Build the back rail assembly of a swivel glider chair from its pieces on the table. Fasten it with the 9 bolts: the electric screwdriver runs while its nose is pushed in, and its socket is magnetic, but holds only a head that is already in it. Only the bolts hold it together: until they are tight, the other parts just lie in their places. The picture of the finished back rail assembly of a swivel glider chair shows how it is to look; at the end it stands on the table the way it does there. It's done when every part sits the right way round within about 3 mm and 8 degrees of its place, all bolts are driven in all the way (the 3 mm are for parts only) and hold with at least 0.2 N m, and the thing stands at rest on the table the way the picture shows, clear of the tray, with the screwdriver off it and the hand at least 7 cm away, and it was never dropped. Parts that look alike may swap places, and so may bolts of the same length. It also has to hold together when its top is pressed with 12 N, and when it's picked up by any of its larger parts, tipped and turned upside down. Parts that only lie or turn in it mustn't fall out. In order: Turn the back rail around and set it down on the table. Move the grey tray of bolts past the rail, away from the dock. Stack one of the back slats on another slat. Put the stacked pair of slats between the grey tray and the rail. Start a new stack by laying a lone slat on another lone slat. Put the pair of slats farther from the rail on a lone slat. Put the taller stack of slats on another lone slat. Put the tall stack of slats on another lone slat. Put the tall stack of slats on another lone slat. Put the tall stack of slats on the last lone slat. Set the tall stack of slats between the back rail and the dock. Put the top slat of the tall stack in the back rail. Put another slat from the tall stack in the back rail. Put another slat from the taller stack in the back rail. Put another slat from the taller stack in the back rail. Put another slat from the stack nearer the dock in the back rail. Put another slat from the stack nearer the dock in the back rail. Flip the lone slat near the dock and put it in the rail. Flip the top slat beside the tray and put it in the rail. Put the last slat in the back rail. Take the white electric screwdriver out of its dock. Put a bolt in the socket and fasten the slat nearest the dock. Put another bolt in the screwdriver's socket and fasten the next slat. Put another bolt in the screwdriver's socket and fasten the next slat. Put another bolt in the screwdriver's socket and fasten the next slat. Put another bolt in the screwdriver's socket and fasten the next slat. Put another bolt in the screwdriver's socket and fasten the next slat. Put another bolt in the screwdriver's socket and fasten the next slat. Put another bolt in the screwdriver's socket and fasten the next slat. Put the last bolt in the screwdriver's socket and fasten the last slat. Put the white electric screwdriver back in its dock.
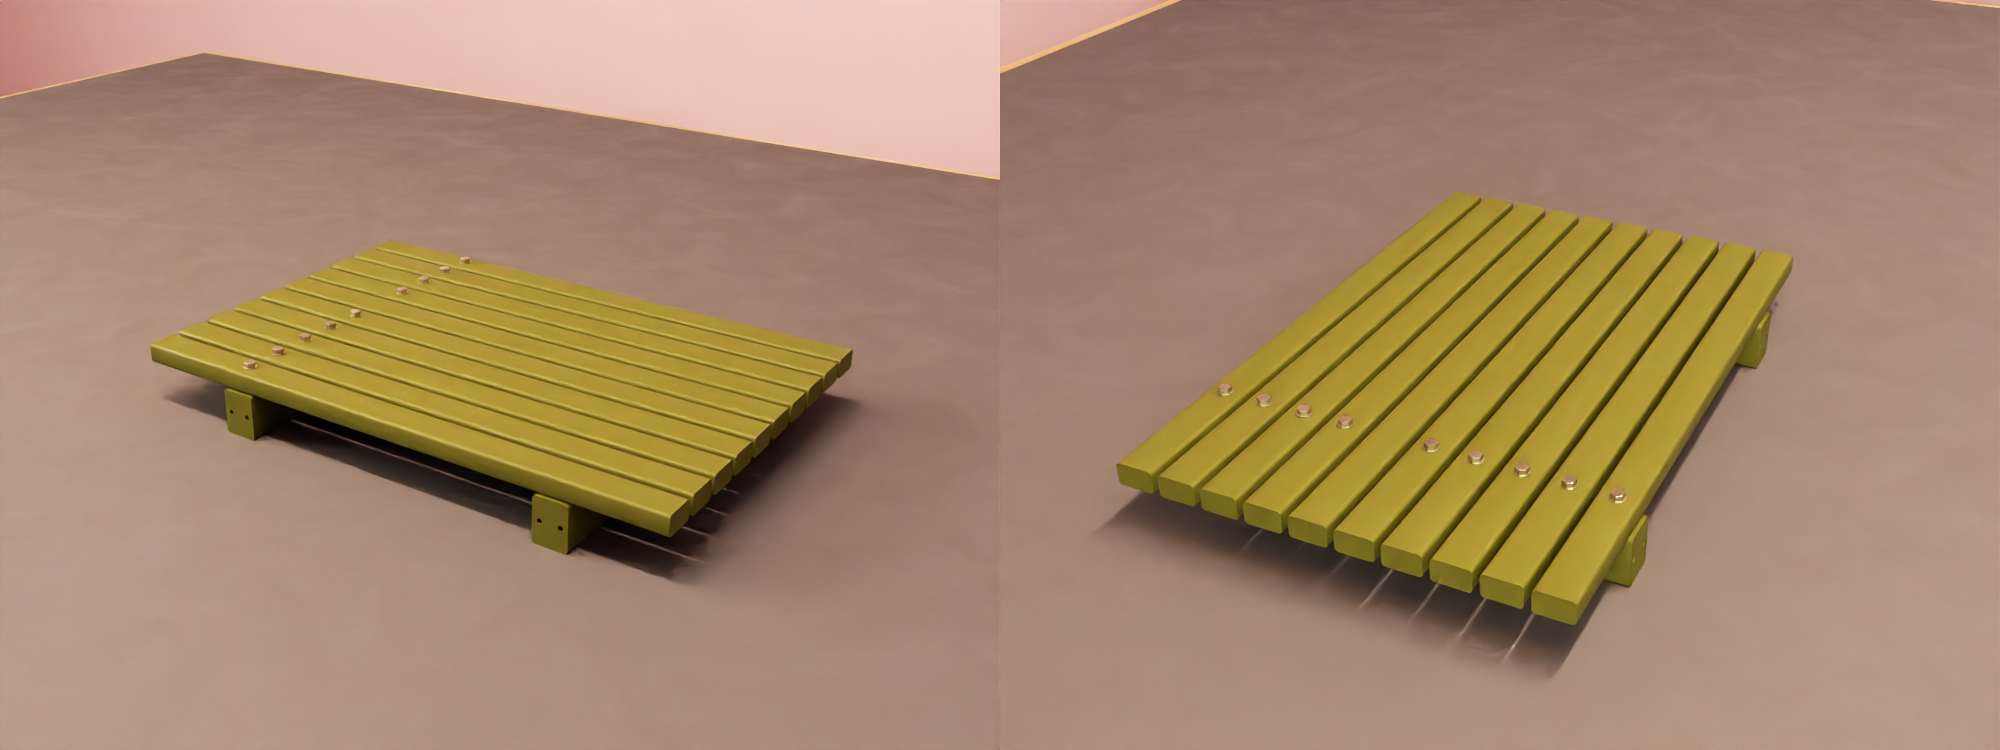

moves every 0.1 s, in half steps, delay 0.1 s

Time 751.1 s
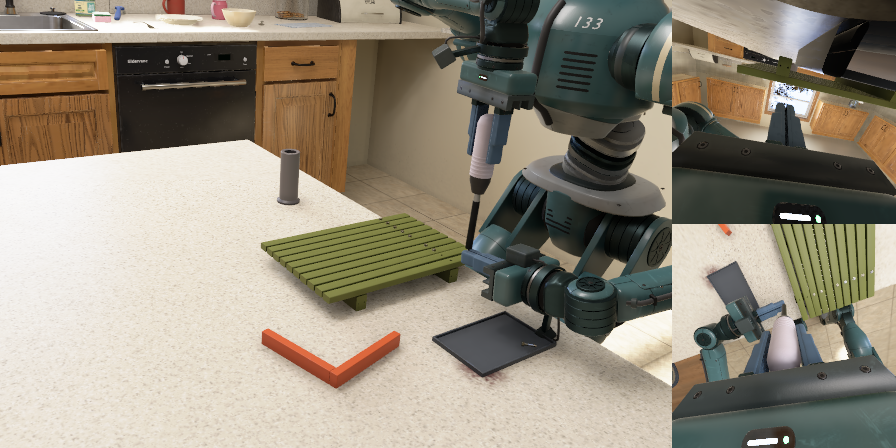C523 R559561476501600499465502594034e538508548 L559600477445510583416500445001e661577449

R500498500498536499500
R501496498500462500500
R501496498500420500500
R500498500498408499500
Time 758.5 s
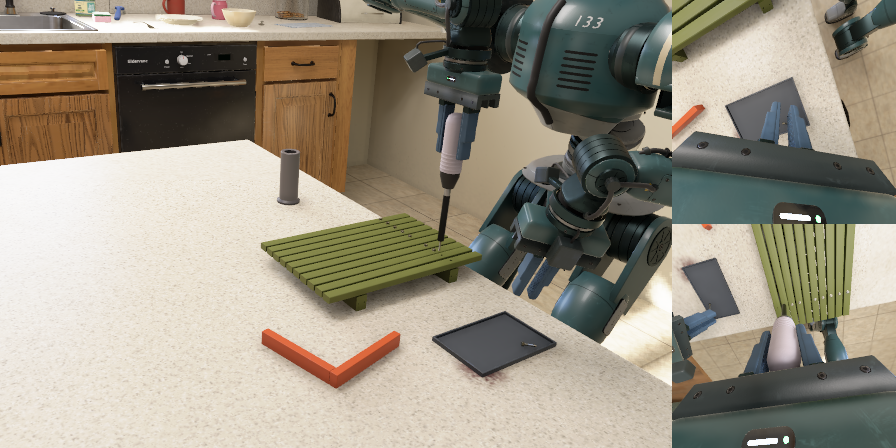C523 R550565489502600499444502583034e526509560 L574602447481595525597522492012e659560439

L509498486476562501500
L509498486477560499500
L507498485478562498500
L507496485478564495500
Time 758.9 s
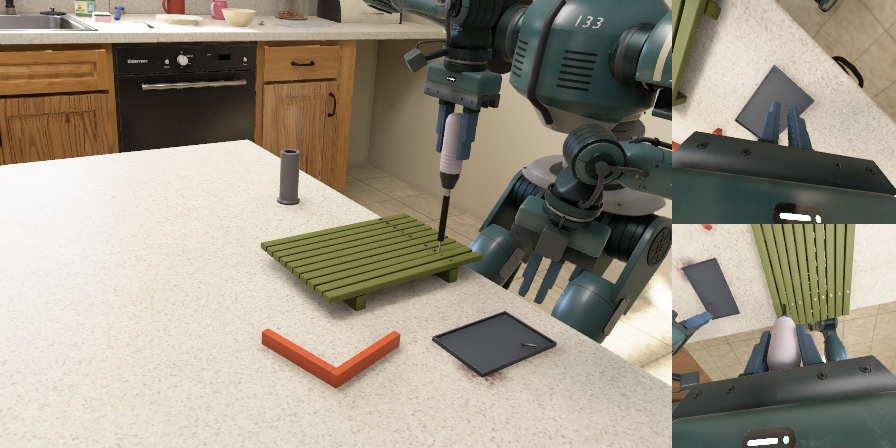C523 R550565489502600499444502583034e526509560 L576601444488598513582518446012e656558437

L509496486479562494500
L507496488481564492500
L506496487483564489500
L506498487484562487500
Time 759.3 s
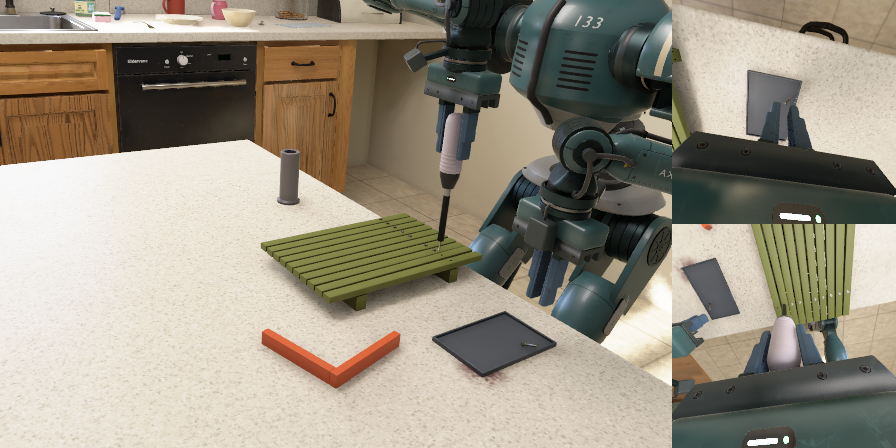C523 R550565489502600499444502583034e526509560 L577600441496600501547503412012e653557436

L507508488486556489500e491488495
L506516489489548488500e495482493
L504524493494530492500
L501528496497512497500
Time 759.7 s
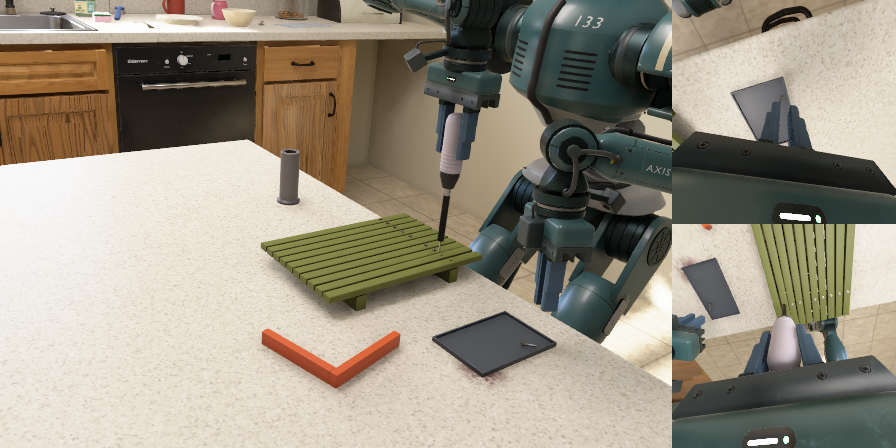C523 R550565489502600499444502583034e526509560 L578602439504599491505491401012e651554435

L500520500500504500500
hold
hold
hold
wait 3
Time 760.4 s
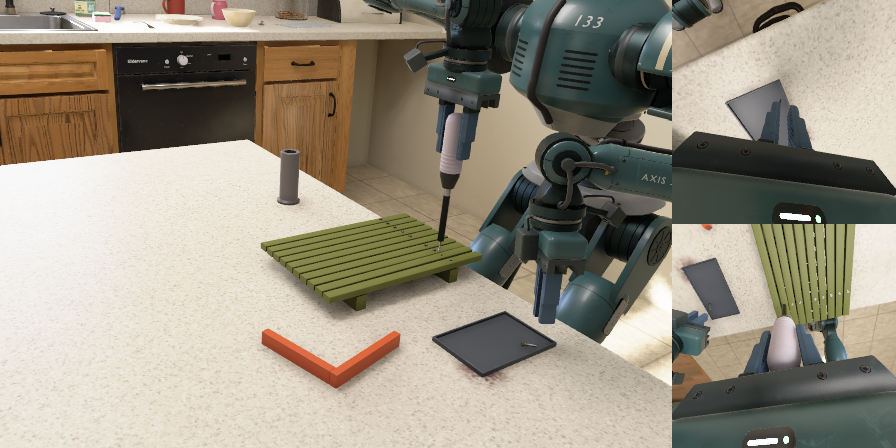C523 R550565489502600499444502583034e526509560 L578606438505599490499490401012e651554436

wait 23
L500502500
R505502504 L496516502500498500500
R506504508 L493532502500496500500
R506506508 L493540502
R506506505 L494538501500498500500
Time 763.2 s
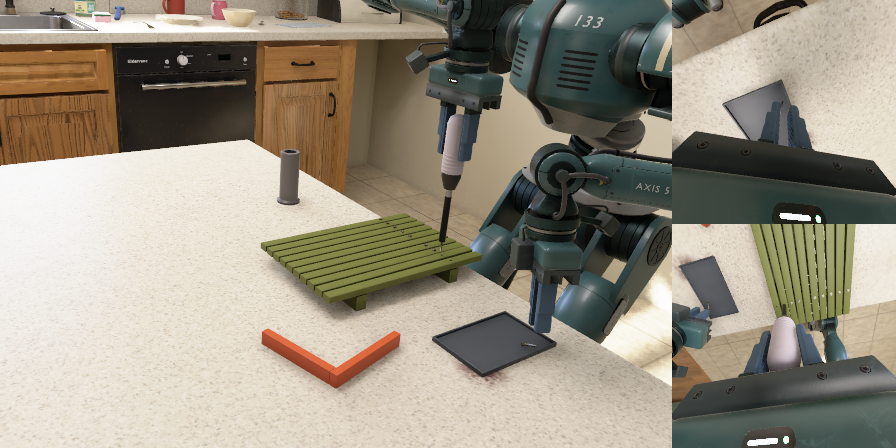C523 R551566490502600499444502583034e526509561 L577610439505599490500490401012e650556436

L497528500500498500500
R502500501 L500514500
R500500500 L498506499
R500502500
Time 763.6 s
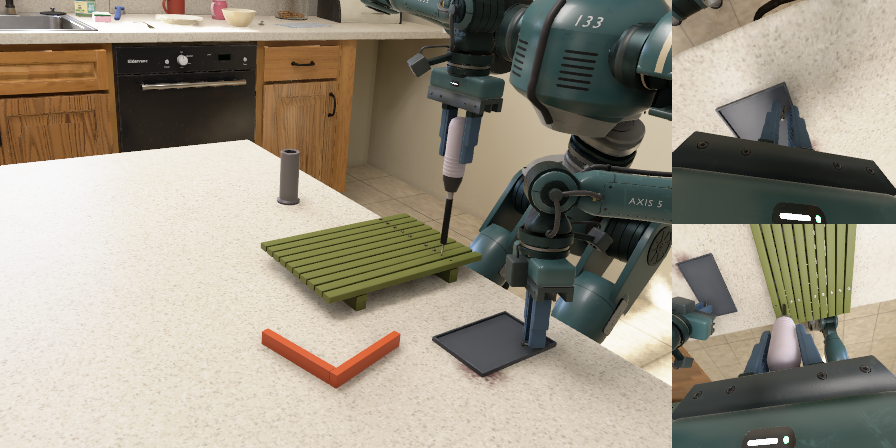C523 R552567491502600499444502583034e525509561 L576616439505599490502490401012e649558437

L500502500
R501500498 L500504500
hold
L500504500
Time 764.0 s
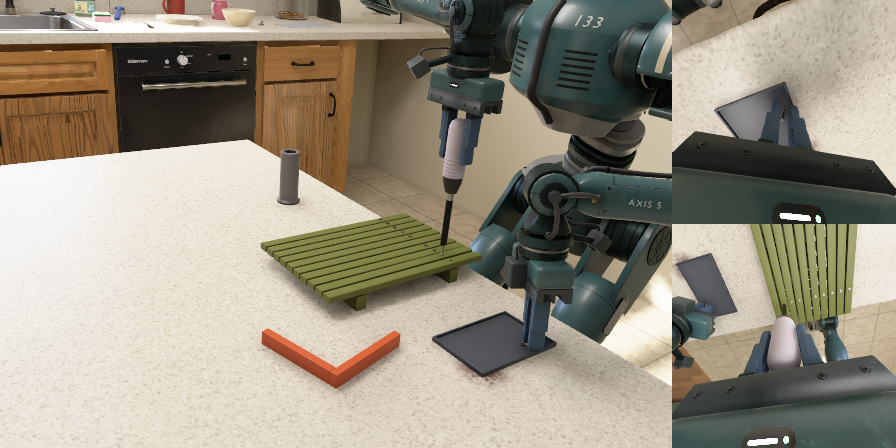C523 R552567491502600499444502583034e525510561 L576616439505599490502490401012e649559437

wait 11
R500502500
R497504500
R497504500
hold
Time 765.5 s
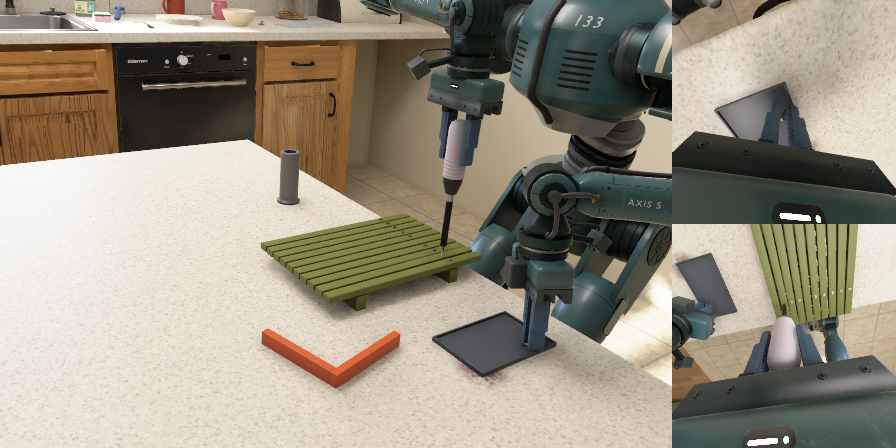C523 R552568491502600499444502583034e525510561 L576616439505599490502489401012e649559437

hold
hold
hold
hold
